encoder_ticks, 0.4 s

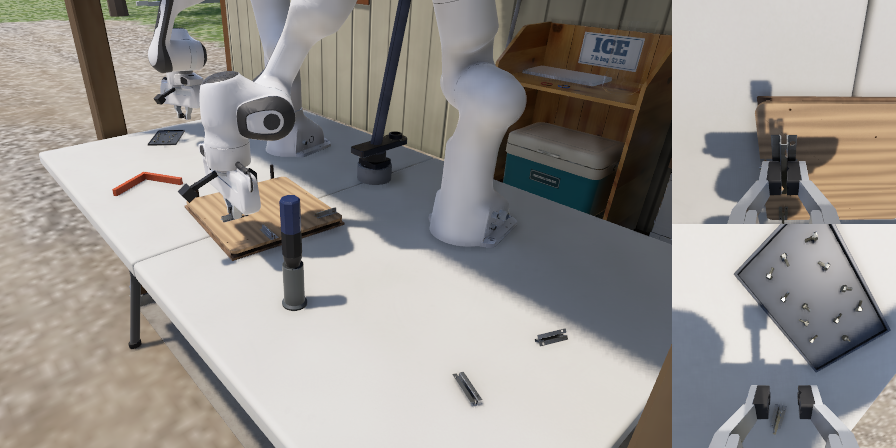R joints -32 12 -26 152 33 21 -104, 255 -712 73, 8 8 -99, 26 -96 -6, 23. L joints 30 19 0 134 1 27 24, 509 98 99, 0 -1 -100, -9 -100 1, 5. Camera 945 966 587, -56 -67 -48, -77 64 0
1687,2185,1752,3781,2429,2291,860,23,2395,2260,2045,3569,2061,2360,2322,5

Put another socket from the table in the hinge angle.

1626,2206,1702,3819,2432,2221,844,23,2395,2260,2045,3569,2060,2361,2323,0
